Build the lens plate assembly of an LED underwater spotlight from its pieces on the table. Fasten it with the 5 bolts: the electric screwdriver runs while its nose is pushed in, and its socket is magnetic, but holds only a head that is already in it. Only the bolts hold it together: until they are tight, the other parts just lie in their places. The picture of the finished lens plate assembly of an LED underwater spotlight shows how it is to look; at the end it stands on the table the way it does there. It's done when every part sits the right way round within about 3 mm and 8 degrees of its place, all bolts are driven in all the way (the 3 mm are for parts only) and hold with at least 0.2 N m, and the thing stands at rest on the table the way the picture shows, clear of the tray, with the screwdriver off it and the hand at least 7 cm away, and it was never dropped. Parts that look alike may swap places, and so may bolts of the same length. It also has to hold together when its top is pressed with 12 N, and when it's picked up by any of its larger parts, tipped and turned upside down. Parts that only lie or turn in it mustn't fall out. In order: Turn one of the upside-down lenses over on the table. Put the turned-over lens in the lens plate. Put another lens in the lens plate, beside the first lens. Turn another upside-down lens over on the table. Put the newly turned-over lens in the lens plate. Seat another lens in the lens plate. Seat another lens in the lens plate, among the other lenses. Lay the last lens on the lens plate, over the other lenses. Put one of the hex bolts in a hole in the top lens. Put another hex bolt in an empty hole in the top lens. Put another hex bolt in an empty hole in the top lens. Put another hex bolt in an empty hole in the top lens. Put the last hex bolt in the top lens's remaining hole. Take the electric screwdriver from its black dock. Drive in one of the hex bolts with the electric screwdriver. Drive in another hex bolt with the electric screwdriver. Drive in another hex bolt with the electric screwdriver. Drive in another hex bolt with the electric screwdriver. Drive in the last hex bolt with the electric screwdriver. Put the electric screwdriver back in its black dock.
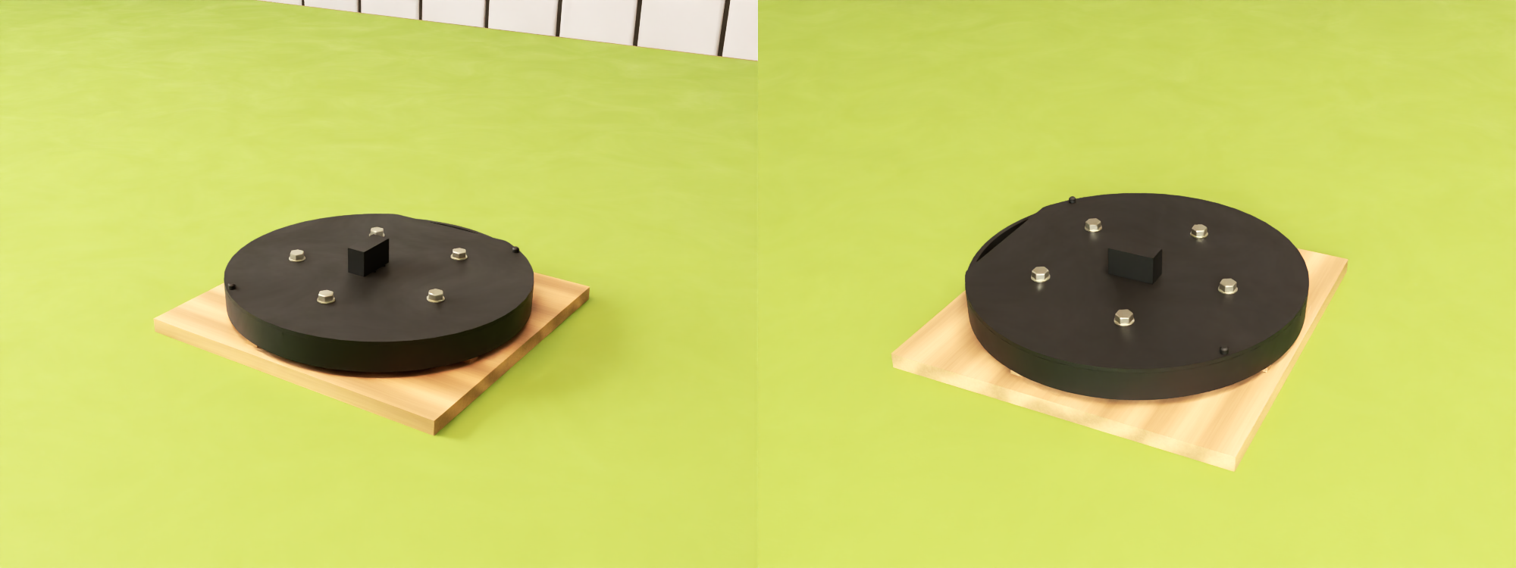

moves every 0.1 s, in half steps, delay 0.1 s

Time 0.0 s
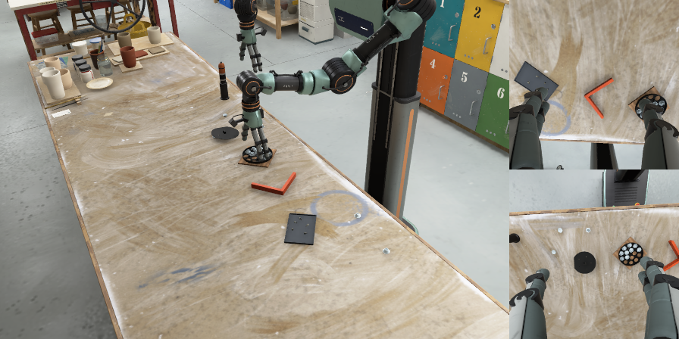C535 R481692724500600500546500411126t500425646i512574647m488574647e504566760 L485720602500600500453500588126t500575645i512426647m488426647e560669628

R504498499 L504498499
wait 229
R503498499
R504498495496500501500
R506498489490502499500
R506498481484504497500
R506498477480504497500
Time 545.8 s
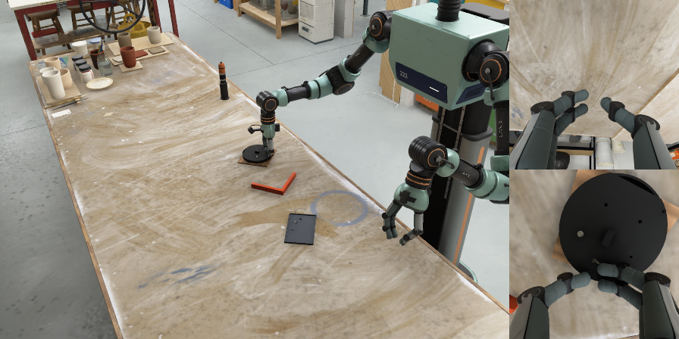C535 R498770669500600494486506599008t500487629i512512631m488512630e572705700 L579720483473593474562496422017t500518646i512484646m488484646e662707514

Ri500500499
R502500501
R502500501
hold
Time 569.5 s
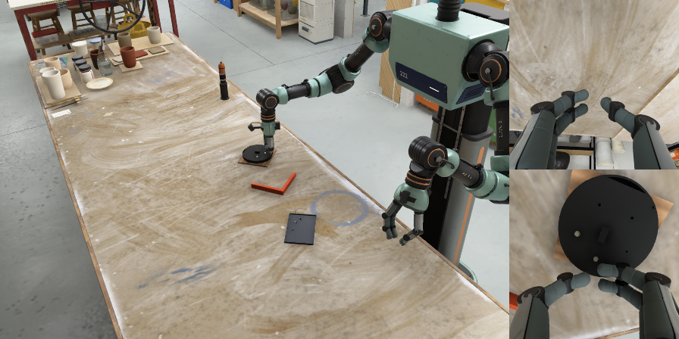C535 R498768669501600494494506600009t500486629i512512630m488513631e572704701 L579720483473593474562496422017t500518646i512484646m488484646e662707514

R504456482502508501500
R506456464502510501500
R511460442502512501500
R513472422502512501500
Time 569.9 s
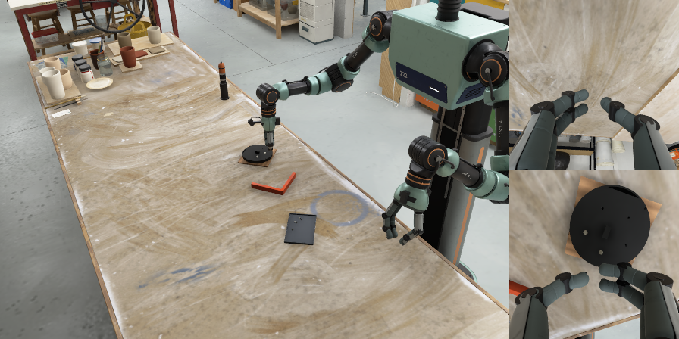C535 R499760666500600495498505600012t500485629i512514630m488514631e571704701 L579720483473593474562496422017t500518646i512484646m488484646e662707514

R514486408502512501500
R514496395503512499500
R514498391503514499500
R512500390502514501500
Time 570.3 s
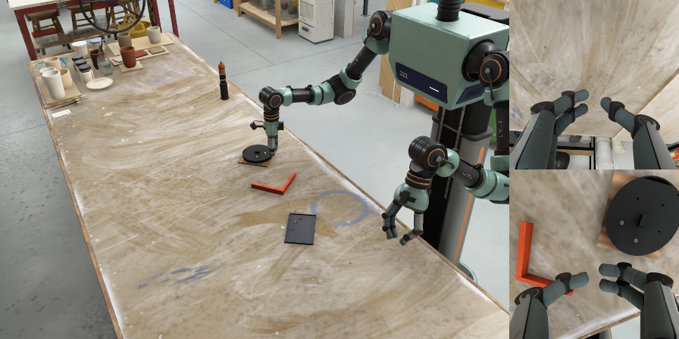C535 R501757648499600497507503600012t500485629i512514630m488514631e572711685 L579720483473593474562496422017t500518646i512484646m488484646e662707514

R510502394502512501500
R512500396502512501500
R512498394502512501500
R512498403502512501500
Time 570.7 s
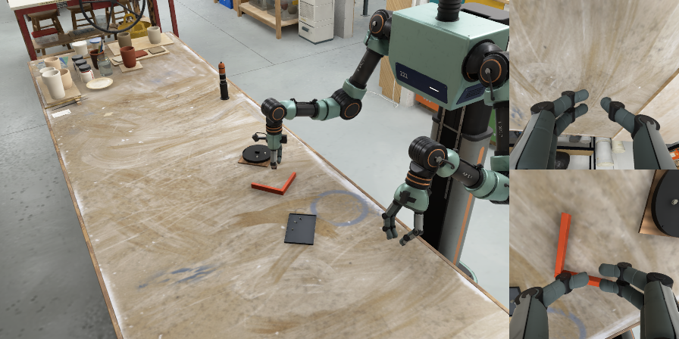C535 R503757625500600498517502599012t500485629i512514630m488514631e573714661 L579720483473593474562496422017t500518646i512484646m488484646e662707514

R509496410502510501500
R508496431500508500500
R507496454500506500500
R505498479
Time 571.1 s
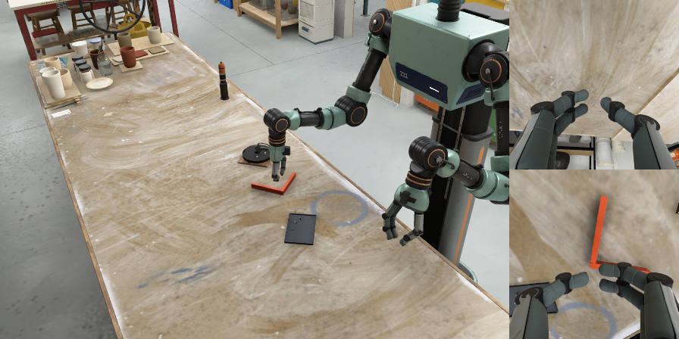C535 R505757606500600500524500597012t500485629i512514630m488514631e574712644 L579720483473593474562496422017t500518646i512484646m488484646e662707514

R503498492
hold
hold
hold
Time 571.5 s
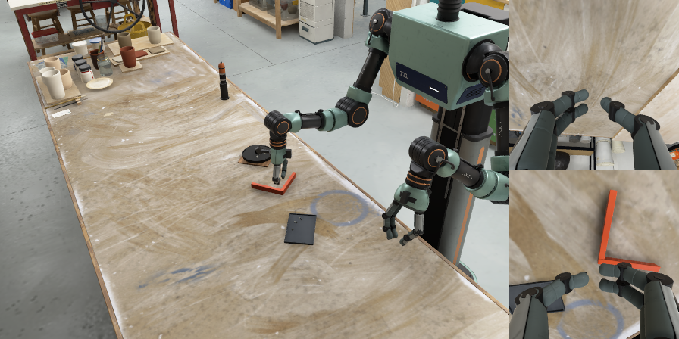C535 R505756603500600500525500597012t500485629i512514630m488514631e575711641 L579720483473593474562496422017t500518646i512484646m488484646e662707514

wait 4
B500506500
B499518500
R503498499 B498534500
B497548500
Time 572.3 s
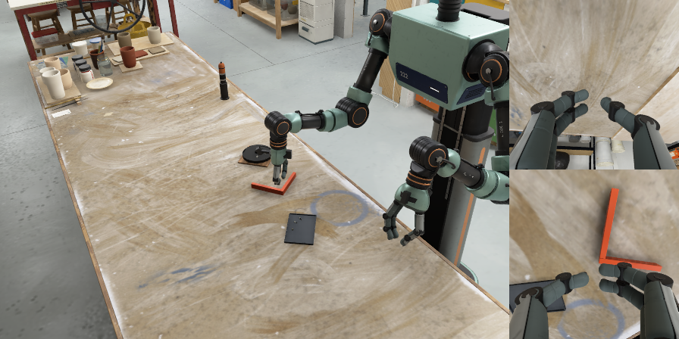C535 R506757602500600499525501597012t500485629i512514630m488514631e576711639 L580719482473593474562496422017t500518646i512484646m488484646e663707511

B497557500
B497561500
B497560501
B497553501
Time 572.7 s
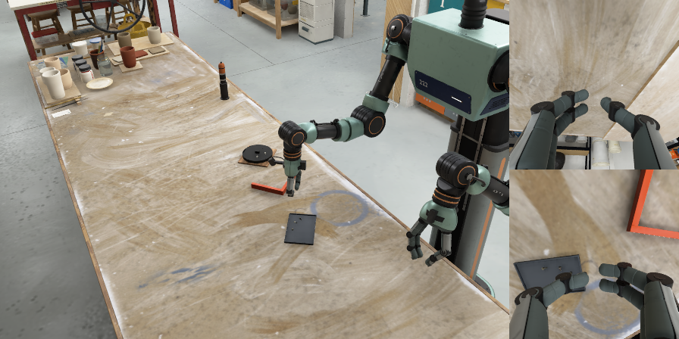C535 R518756581499600500525500597012t500485629i512514630m488514631e587711620 L592720461473593474562496422017t500518646i512484646m488484646e675707492

B498545500
B498530500
B499514500
hold
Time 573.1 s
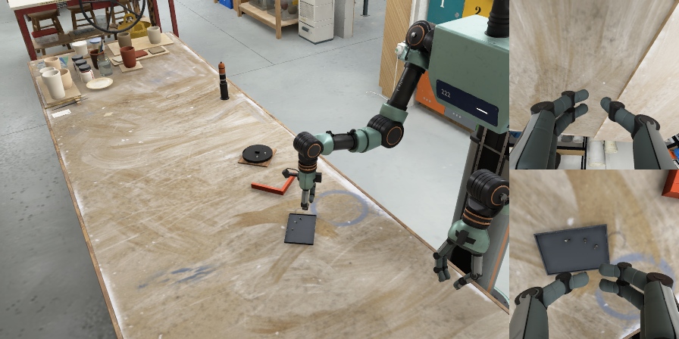C535 R528756565499600500525500597012t500485629i512514630m488514631e597711604 L602720444473593475562497422017t500518646i512484646m488484646e684707476

hold
hold
hold
hold
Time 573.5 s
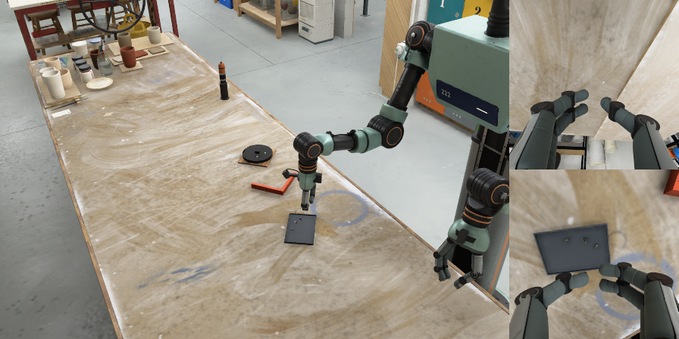C535 R528757566500600500525500597012t500485629i512514630m488514631e597711603 L601720446473593474562496422017t500518646i512484646m488484646e684707476

hold
hold
hold
hold
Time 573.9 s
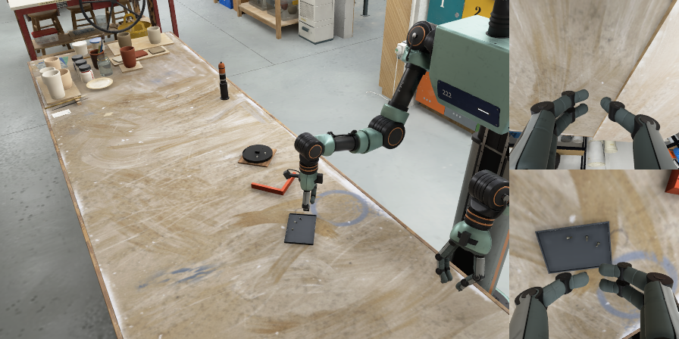C535 R528756565499600500525500597012t500485629i512514630m488514631e597711603 L602720444473593474562497422017t500518646i512484646m488484646e685707475

hold
hold
hold
hold
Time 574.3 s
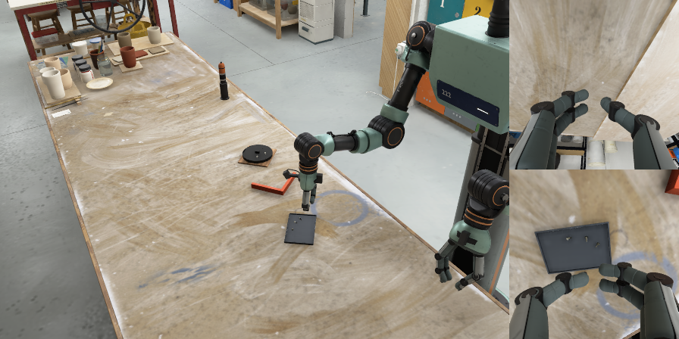C535 R528757565500600500525500597012t500485629i512514630m488514631e597711603 L602720445473593474562496422017t500518646i512484646m488484646e685707476

hold
R501504503
R499514502
R499528504
R499542504
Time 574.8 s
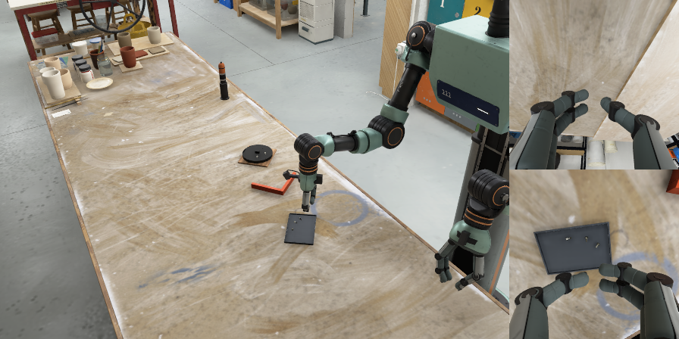C535 R528758565499600500525500597012t500485629i512514630m488514631e597711603 L602720445473593474562496422017t500518646i512484646m488484646e684707476

R499552504
R499552504
R499538504
R499522502
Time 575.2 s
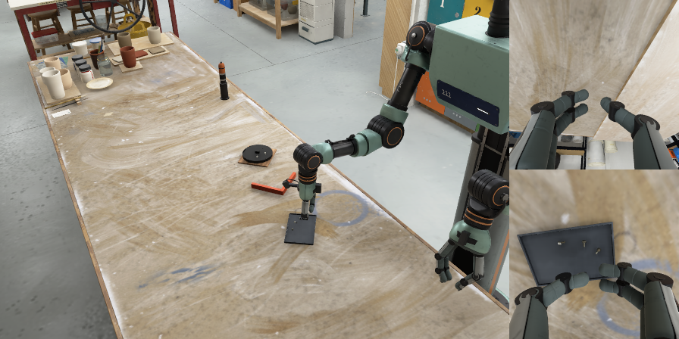C535 R527768565500600500525500597012t500485629i512514630m488514631e597711604 L602720445473593474562496422017t500518646i512484646m488484646e684707476

R500508500
hold
hold
hold
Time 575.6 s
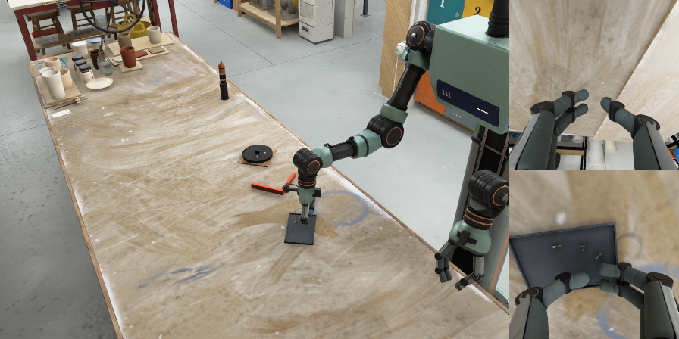C535 R527771565500600500525500597012t500485629i512514630m488514631e597711604 L602720445473593474562496422017t500518646i512484646m488484646e685707476

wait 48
R499498504500508500500
R491500508500520500500
R484502509500528500500
R484506509498530499500
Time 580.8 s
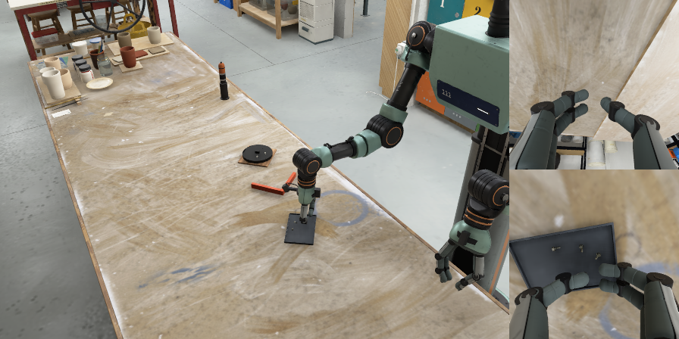C535 R526771566500600500531500595012t500485629i512514630m488514631e596711604 L602720445473593474562496422017t500518646i512484646m488484646e685707476

R489510509498524499500
R493512508
R499512502
R499508497
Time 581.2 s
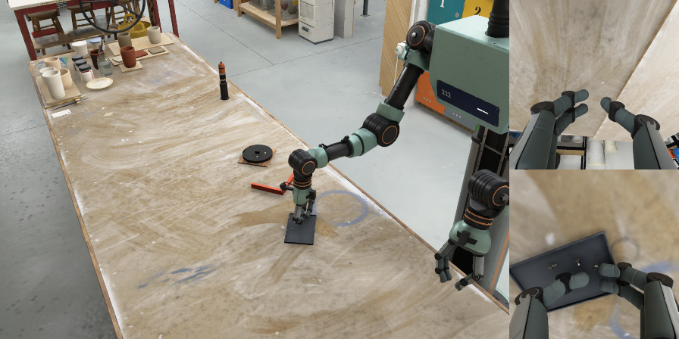C535 R524774567500600500546500589012t500485629i512514630m488514631e594710606 L602720445473593474562496422017t500518646i512484646m488484646e685707476

R498504493
R496498488
R496496488
R497490491
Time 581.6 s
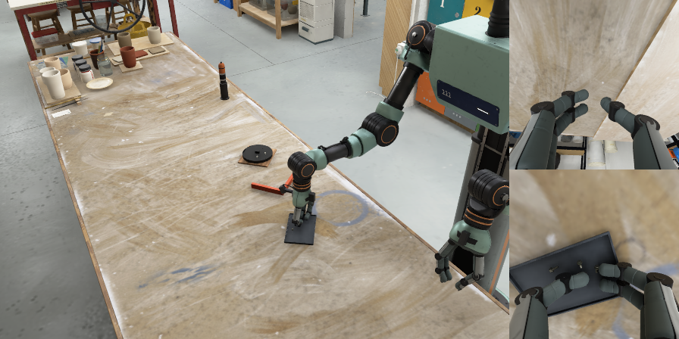C535 R523775566500600499546500589012t500485629i512514630m488514631e593709604 L602720445473593474562496422017t500518646i512484646m488484646e685707475

R501486498
R508480503
R513482506
R518490510
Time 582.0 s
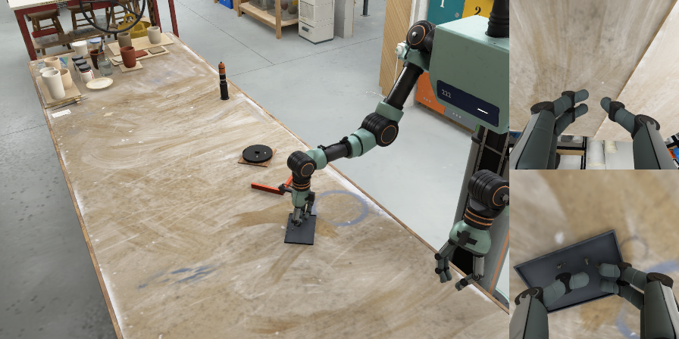C535 R523772564500600499546501589012t500485629i512514630m488514631e593709603 L602720445473593474562496422017t500518646i512484646m488484646e685707475

R516496510
hold
hold
hold
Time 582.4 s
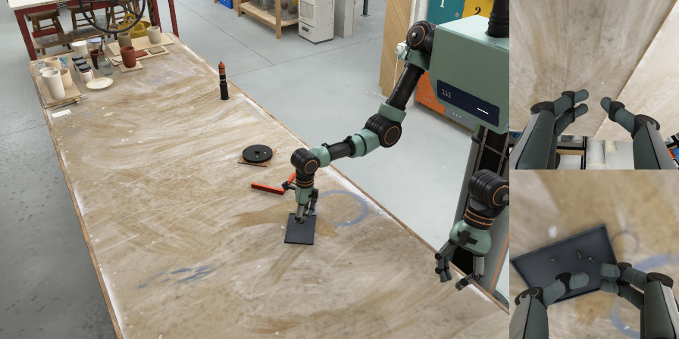C535 R526771566500600499545501589012t500485629i512514630m488514631e595710605 L602720445473593474562496422017t500518646i512484646m488484646e685707475

hold
hold
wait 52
R499498502500496500500
R493500502500484500500
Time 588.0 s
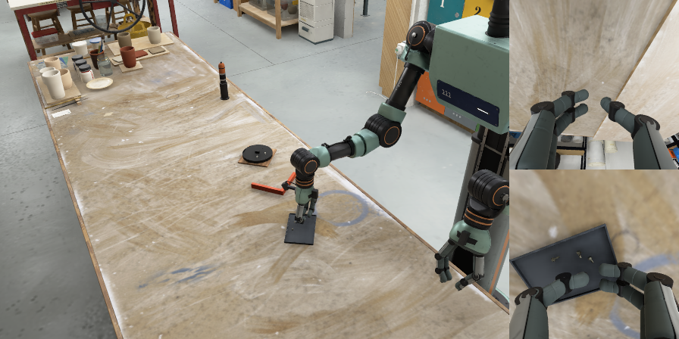C535 R525771566500600499545501589012t500485629i512514630m488514631e595710605 L602720445473593474562496422017t500518646i512484646m488484646e685707476

R489502501500476500500
R491506503500478500500
R495510503500484500500
R497510501
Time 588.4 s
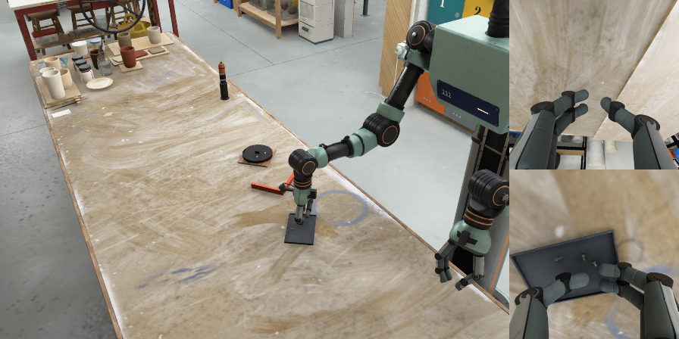C535 R524772565500600500534500594012t500485629i512514630m488514631e593709604 L602720445473593474562496422017t500518646i512484646m488484646e685707476

R499510497
R499506496499500502500
R499502491
R499494491
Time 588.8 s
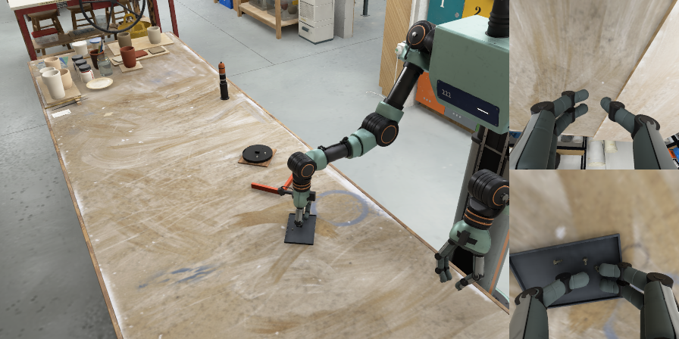C535 R523774565500600500530500595012t500485629i512514630m488514631e592709604 L602720445473593474562496422017t500518646i512484646m488484646e685707475

R501486496
R506482502
R511482506
R516488508
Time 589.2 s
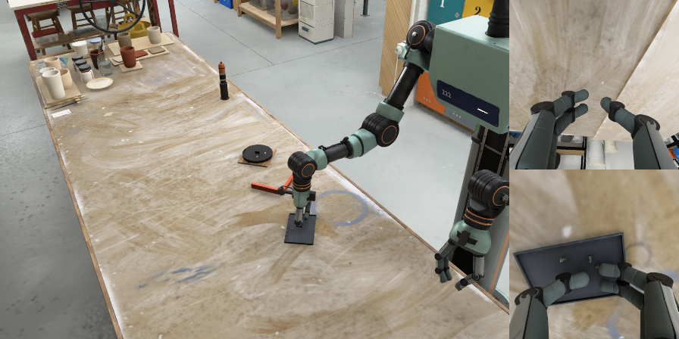C535 R523773564499600500530501595012t500485629i512514630m488514631e593709603 L602720445473593474562496422017t500518646i512484646m488484646e685707475

R515494507
hold
hold
hold
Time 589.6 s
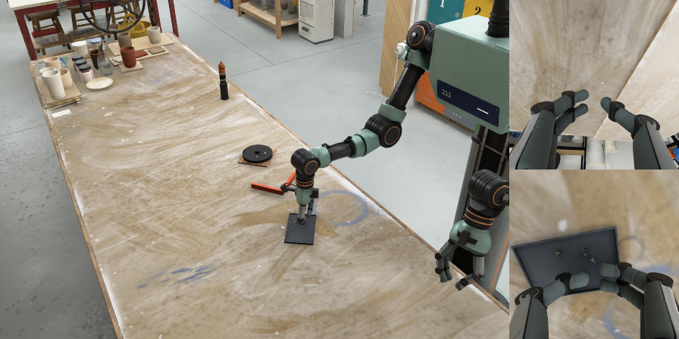C535 R525771565499600500530501595012t500485629i512514630m488514631e595710604 L602720445473593474562496422017t500518646i512484646m488484646e685707475

R502498501
hold
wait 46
R499500502500498500500
R497502503500496500500
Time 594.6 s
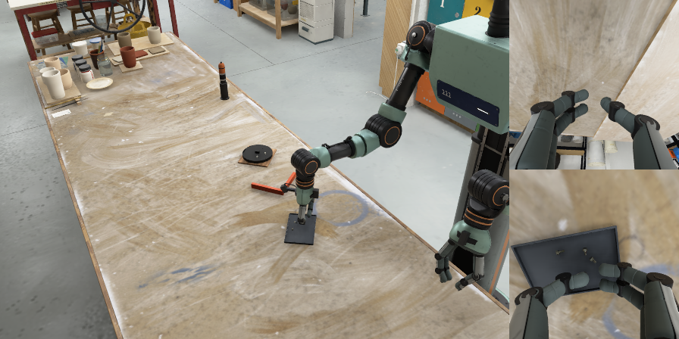C535 R525771565500600500530501595012t500485629i512514630m488514631e595710604 L602720445473593474562496422017t500518646i512484646m488484646e685707476

R492506504500492500500
R488512504500488500500
R487512506500488500500
R490512505500492500500
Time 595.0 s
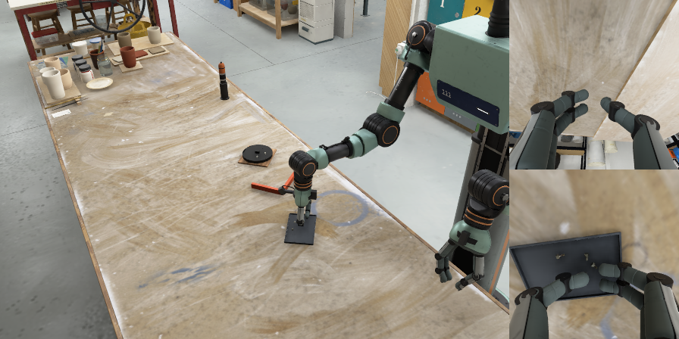C535 R523773565500600500524500597012t500485629i512514630m488514631e593709604 L602720445473593474562496422017t500518646i512484646m488484646e685707476

R495508503500496500500
R499506502
hold
hold
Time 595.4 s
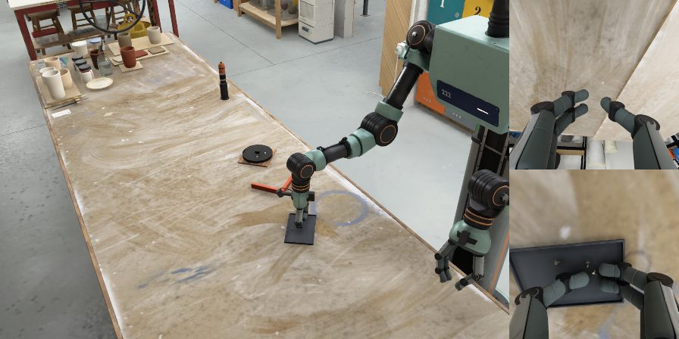C535 R522775565500600500521500598012t500485629i512514630m488514631e592708604 L602720445473593474562496422017t500518646i512484646m488484646e685707475

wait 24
Rt500506500i500495500m500495500
hold
Rm500495500
Rt500504500i500495500m500495500
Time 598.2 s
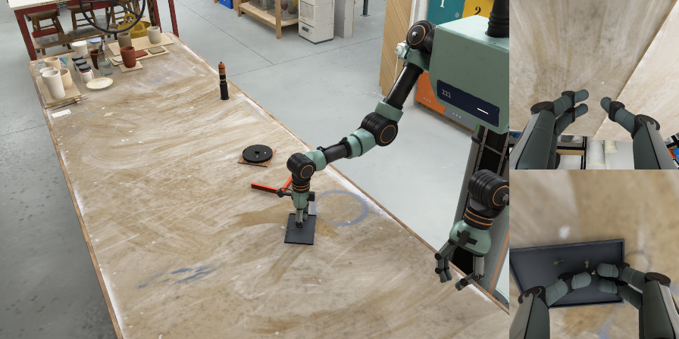C535 R522775565500600500521500598005t500489629i512511630m488511631e592708604 L602720445473593474562496422017t500518646i512484646m488484646e685707475

Rt500503500i500495500m500495500
Rt500503500i500495500
Rt500499499i500500499m500500499
hold
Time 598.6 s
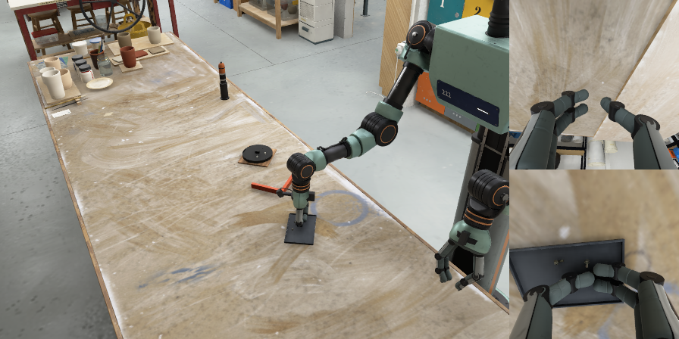C535 R522775565500600500521500598000t500492630i512507631m488505631e592708604 L602720445473593474562496422017t500518646i512484646m488484646e685707475

hold
Rt500501500i500499500m500499500
Rm500499500
R501496503
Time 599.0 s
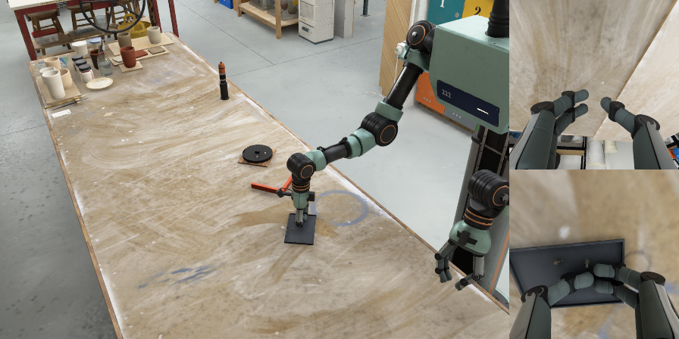C535 R522775565500600500521500598000t500491629i512508630m488506630e592708604 L602720445473593474562496422017t500518646i512484646m488484646e685707475

R501494503
R502492501
R502488501
R502486501
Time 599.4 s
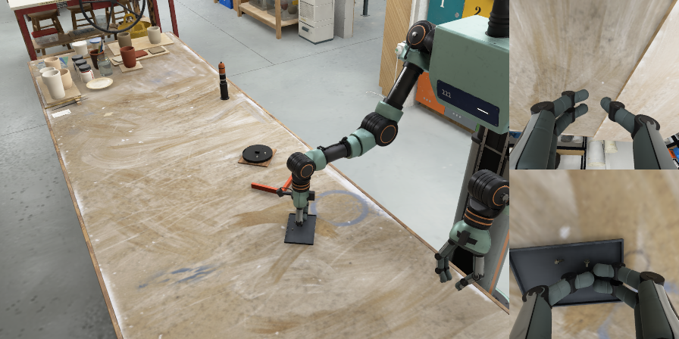C535 R522774565500600500521500598000t500491630i512507631m488505630e592708604 L602720445473593474562496422017t500518646i512484646m488484646e685707475

R501486503
hold
hold
hold
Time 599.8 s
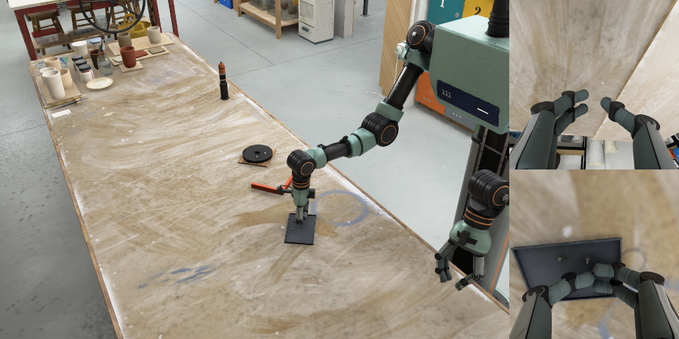C535 R522772565500600500521500598000t500491630i512507631m488505630e592709604 L602720445473593474562496422017t500518646i512484646m488484646e685707475

hold
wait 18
R500494500500498500500
R502484501500496500500
R501470503500490500500
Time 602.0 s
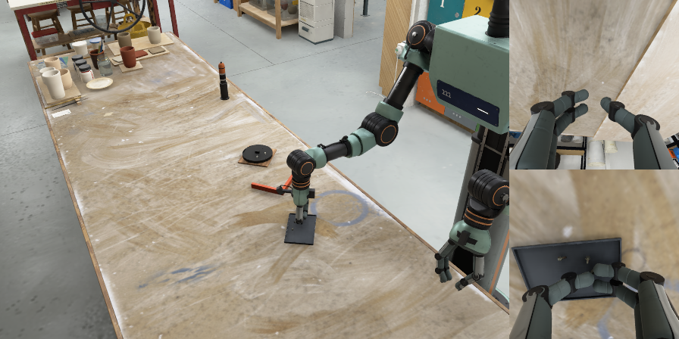C535 R522772565500600500520500598000t500491630i512507631m488505630e592708604 L602720445473593474562496422017t500518646i512484646m488484646e685707475

R502452507500482500500
R499442515500476500500
R497440533500470500500
R497450554500464500500
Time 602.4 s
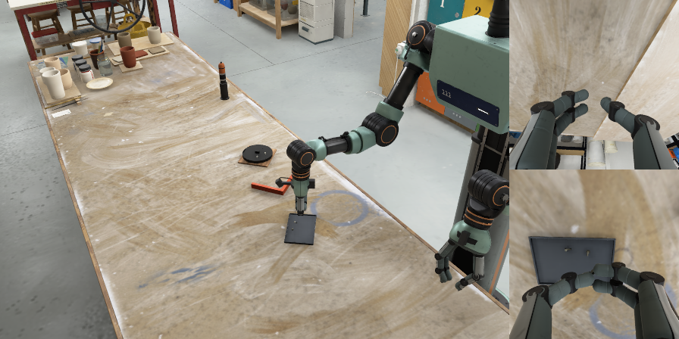C535 R522762567500600500507500600000t500491630i512507631m488505630e593709604 L602720445473593474562496422017t500518646i512484646m488484646e685707475

R496470575500462500500
R494484593500460500500
R491494602501460498500
R490498604499460497500
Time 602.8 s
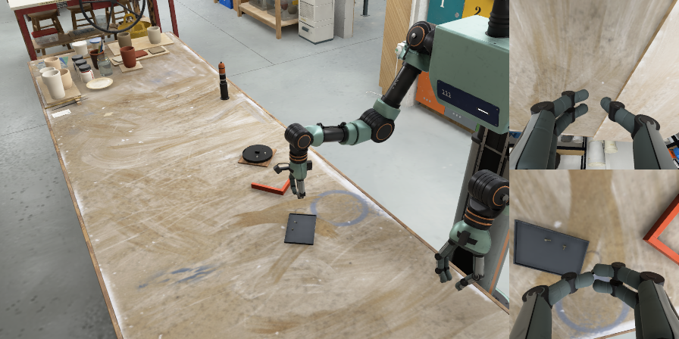C535 R521757583499600500480500598000t500491630i512507631m488505630e592711616 L602720445473593474562496422017t500518646i512484646m488484646e685707475

R491500607500460500500
R492500605500462500500
R494500606500462500500
R494498606500462500500
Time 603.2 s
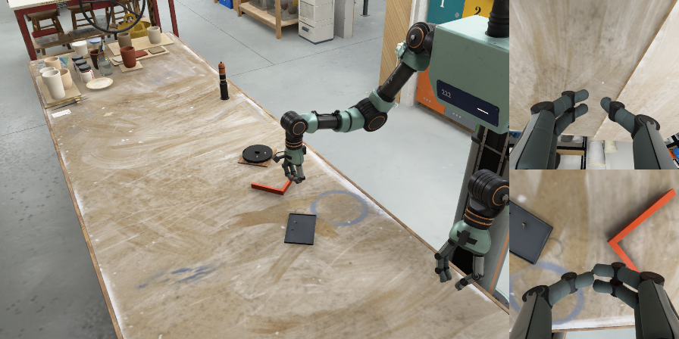C535 R519757604500600500453500588000t500491630i512507631m488505630e591711635 L602720445473593474562496422017t500518646i512484646m488484646e685707475

R496498606500460500500
R496496604500460500500
R495498604500462500500
R492498599500464500500
